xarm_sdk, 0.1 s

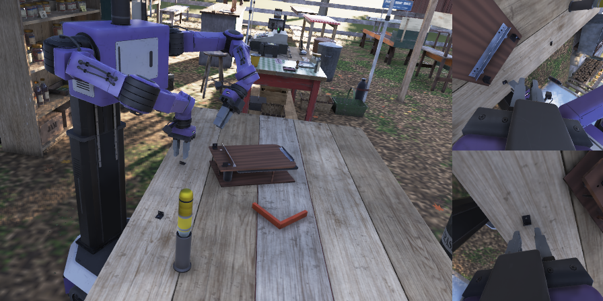R 272 81 53, 0 0 -100, 98 20 0, 30. L 403 132 207, -11 -63 -77, -13 -76 64, 14. Base. Camera 1010 -873 685, -44 78 -45, 84 53 10
right.set_servo_cartesian([271.9, 81.4, 53.1, 179.8, -0.1, 101.3])
right.set_gripper_position(270)
left.set_servo_cartesian([402.7, 131.9, 207.3, 140.0, 0.0, -9.7])
left.set_gripper_position(127)
base.move(0.0, 0.0, 0.0)

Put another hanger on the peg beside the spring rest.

right.set_servo_cartesian([272.0, 80.5, 50.1, 179.7, -0.1, 101.2])
